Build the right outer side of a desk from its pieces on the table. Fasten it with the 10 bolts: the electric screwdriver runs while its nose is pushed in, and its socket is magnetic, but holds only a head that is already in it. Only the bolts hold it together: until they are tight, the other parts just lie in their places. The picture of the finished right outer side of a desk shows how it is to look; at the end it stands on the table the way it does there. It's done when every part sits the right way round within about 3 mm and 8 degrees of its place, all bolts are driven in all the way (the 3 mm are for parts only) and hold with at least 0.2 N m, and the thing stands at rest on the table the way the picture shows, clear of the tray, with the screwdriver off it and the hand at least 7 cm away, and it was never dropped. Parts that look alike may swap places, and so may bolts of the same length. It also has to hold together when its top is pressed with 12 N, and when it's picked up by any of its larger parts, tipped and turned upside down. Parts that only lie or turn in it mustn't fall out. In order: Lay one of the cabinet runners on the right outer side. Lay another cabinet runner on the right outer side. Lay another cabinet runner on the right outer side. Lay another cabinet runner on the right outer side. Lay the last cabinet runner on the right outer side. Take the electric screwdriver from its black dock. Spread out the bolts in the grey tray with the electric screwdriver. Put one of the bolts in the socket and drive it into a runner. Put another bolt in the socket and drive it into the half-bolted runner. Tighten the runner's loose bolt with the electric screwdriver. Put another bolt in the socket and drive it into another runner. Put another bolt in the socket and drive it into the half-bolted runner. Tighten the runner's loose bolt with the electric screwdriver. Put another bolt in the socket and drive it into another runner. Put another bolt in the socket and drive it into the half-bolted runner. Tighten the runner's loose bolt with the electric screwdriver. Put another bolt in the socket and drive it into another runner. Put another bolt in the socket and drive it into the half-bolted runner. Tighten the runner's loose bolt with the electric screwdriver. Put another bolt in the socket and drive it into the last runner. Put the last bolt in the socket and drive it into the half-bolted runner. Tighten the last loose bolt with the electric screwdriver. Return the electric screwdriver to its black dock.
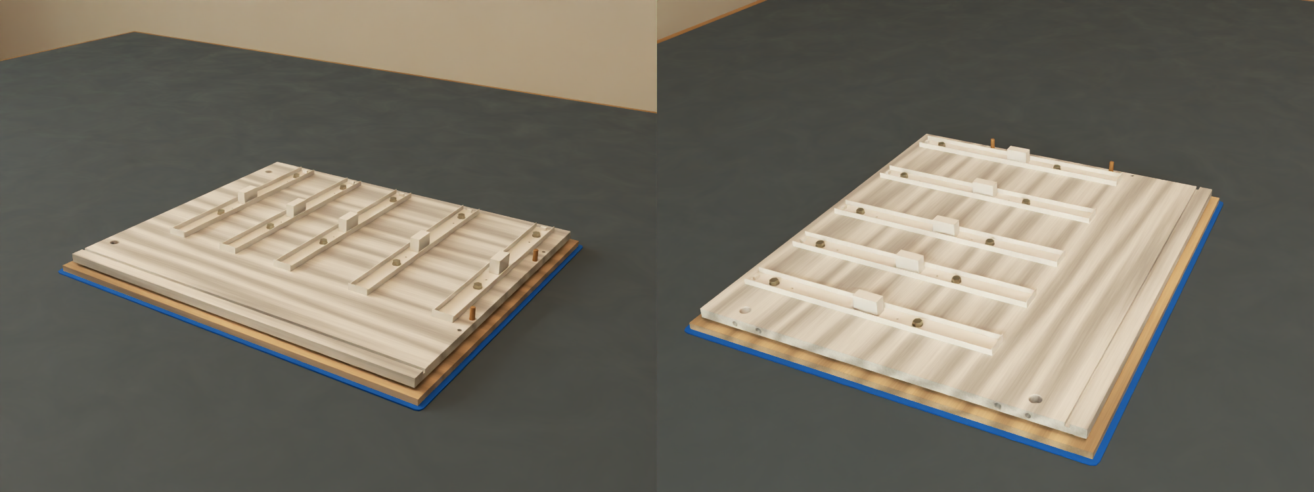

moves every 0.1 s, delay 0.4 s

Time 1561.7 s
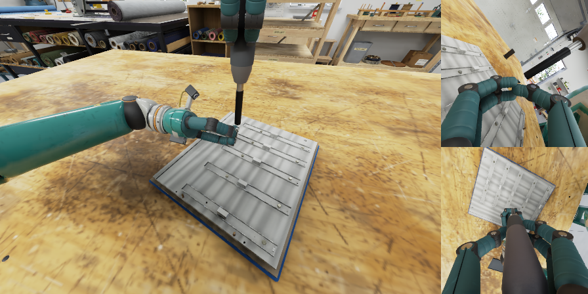C545 R505506306501600496488496401020t500482643i512521645m488518646e569437272 L507546304596502471482424438000t500505629i512496630m488496630e407531263 E515545

hold
hold
hold
hold
hold
hold
hold
hold
hold
hold
hold
hold
hold
hold
hold
hold
hold
hold
hold
hold
hold
hold
hold
hold
hold
hold
hold
hold
hold
hold
hold
hold
Ri500477490
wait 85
Ri500477491
hold
hold
hold
hold
hold
R500500500
R501503500
R502505499
R501505499
R501503500
R500501500
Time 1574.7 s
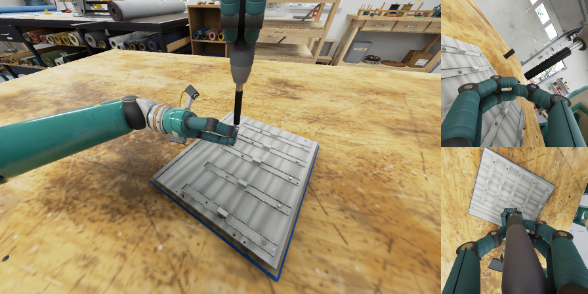C545 R505506306501600496488496401020t500482643i512521646m488518646e569437272 L507546304596502471482424438000t500505629i512496630m488496630e407531263 E515545

R500500500500499500500
R499500500500492500500
R499500500500486500500
R499499500500486499500
R499499499500490499500
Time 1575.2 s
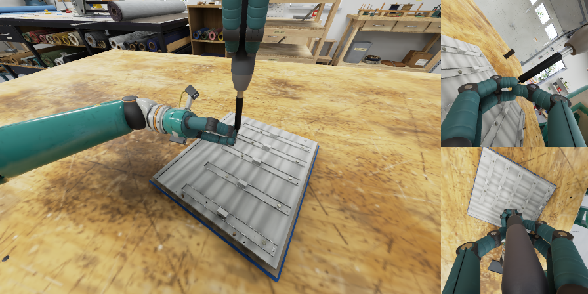C545 R506509306501600496488496401020t500482643i512521646m488518646e570438272 L507546304596502471482424438000t500505629i512496630m488496630e407531263 E515545

R500499499500496500500
R501500500500502501500
R501499501500509500500e501496499
R501499501500513500500
R500499501500517500500
